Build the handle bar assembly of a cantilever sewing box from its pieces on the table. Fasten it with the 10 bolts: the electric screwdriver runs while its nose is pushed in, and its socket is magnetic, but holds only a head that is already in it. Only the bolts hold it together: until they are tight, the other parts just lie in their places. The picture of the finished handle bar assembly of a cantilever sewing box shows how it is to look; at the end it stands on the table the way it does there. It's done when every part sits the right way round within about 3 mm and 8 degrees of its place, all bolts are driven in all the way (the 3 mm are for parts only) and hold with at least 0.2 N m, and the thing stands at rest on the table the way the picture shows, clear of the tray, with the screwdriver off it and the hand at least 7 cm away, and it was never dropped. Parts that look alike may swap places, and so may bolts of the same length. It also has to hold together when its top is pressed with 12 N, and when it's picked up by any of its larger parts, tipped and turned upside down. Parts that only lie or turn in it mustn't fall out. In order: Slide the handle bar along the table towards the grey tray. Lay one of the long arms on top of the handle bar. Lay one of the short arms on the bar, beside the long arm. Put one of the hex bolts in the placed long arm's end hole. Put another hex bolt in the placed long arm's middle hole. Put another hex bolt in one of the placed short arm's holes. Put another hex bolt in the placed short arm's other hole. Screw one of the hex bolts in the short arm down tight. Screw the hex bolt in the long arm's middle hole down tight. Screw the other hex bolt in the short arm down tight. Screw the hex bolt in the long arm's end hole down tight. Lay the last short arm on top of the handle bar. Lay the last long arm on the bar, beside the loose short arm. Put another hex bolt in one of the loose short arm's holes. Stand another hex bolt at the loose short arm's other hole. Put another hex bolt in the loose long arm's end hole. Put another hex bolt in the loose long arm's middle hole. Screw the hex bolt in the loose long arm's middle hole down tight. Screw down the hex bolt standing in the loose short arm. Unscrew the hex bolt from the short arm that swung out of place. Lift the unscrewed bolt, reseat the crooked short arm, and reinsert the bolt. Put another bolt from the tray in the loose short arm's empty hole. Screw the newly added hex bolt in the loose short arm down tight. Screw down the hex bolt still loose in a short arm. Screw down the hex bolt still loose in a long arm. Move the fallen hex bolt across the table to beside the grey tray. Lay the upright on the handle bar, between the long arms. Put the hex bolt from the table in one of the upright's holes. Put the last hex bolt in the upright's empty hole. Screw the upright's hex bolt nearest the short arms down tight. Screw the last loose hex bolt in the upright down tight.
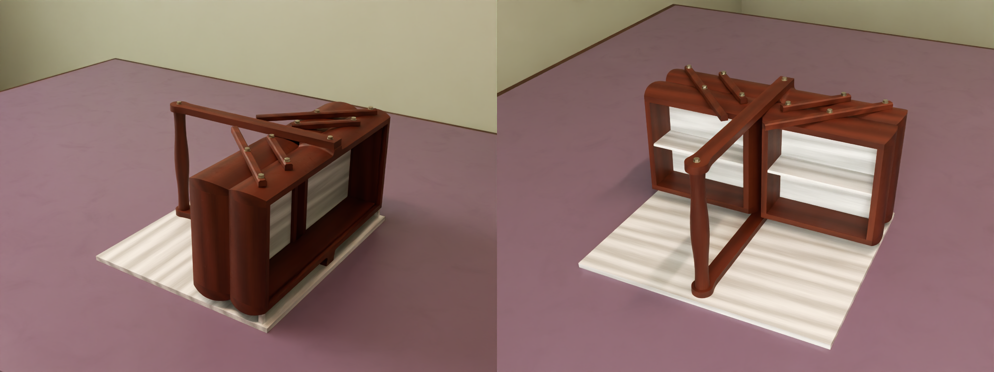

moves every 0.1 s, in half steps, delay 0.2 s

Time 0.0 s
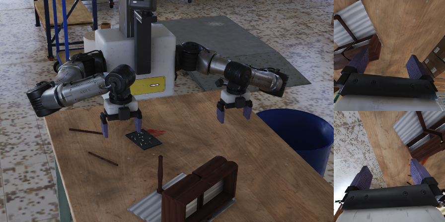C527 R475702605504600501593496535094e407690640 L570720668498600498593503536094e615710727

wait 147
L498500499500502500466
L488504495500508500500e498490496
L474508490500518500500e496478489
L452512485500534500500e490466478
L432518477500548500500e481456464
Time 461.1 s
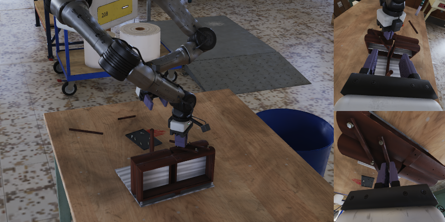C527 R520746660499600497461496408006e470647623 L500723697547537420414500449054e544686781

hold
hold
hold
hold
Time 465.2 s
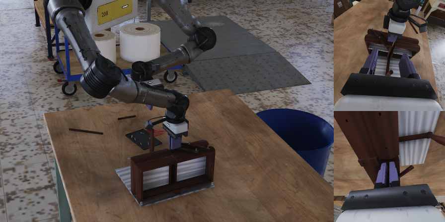C527 R517748663500600504479497598006e455662621 L500723697547537420414500449054e544686781

R502502513500610500500e487530512
R505502510500610500500
R506502508501610498500
R509502508501610498500e488530516
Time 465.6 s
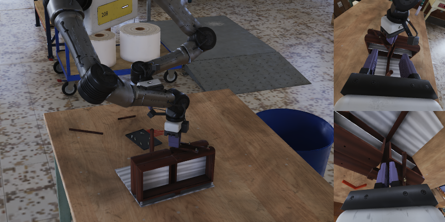C527 R518748664502600503549496587006e452669624 L500723697548537420414500449054e544686781

R510502506500610500500
R510502504500610500500
R511502502500610500500e490530520
R511502499500610500500
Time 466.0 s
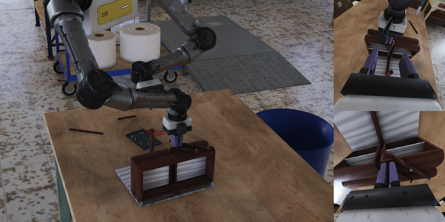C527 R520748664504600501597496523006e450676628 L500723697548537420414500449054e544686781

R511502496500610500500
R510502495498610499500e490526520
R508502494498602499500
R504502495500564500500e488524519
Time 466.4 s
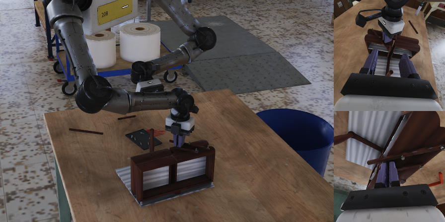C527 R522748662503600497577496436006e448682632 L500723697548537420414500449054e544686781

hold
R498502499500504500500
R498502499500500500500
hold
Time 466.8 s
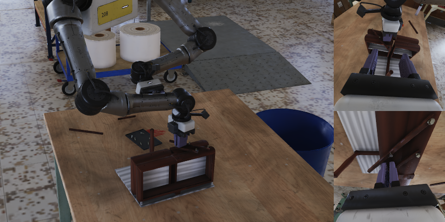C527 R522748662502600497562496422006e446685635 L500723697548537420414500449054e544686781

hold
R499500502e496506507
R499498502
R500496500e495510509
hold
